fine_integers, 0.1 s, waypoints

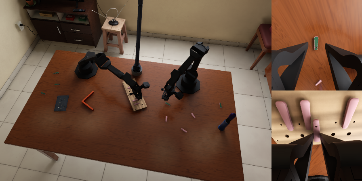R 286 67 36, -11 18 -98, -86 -52 0, 12. L 286 294 74, 0 -1 -100, -91 42 -1, 34. Camera 1114 200 1395, -54 -10 -83, -18 98 -1
28553,6666,3555,-26324,14846,2898,1180,28574,29440,7448,-16856,26509,-106,3440

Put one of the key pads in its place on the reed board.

28403,6551,3039,-26323,14816,2948,248,28584,29397,7436,-17037,26381,-69,3442
